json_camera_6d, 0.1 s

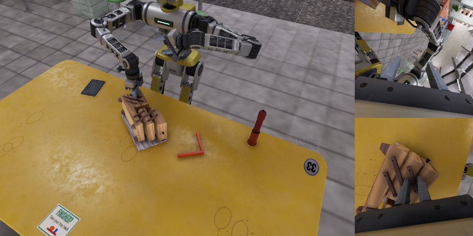R -220 -125 1293, -1 68 74, 31 -70 64, 18. L -79 -335 1125, -75 -8 65, -46 -64 -62, 60. Base. Camera 1008, 0 -68 -73
{"right": {"position": [-0.220, -0.125, 1.293], "rotation": [-0.950, -0.234, 0.208, 0.313, -0.698, 0.644], "gripper": 0.018}, "left": {"position": [-0.079, -0.335, 1.125], "rotation": [-0.468, 0.765, -0.443, -0.461, -0.639, -0.616], "gripper": 0.060}, "base": [0.000, 0.000, 0.000]}

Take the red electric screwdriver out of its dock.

{"right": {"position": [-0.220, -0.124, 1.293], "rotation": [-0.950, -0.234, 0.209, 0.313, -0.698, 0.644], "gripper": 0.025}, "left": {"position": [-0.036, -0.309, 1.120], "rotation": [-0.517, 0.673, -0.530, -0.477, -0.740, -0.474], "gripper": 0.060}, "base": [0.000, 0.000, 0.000]}
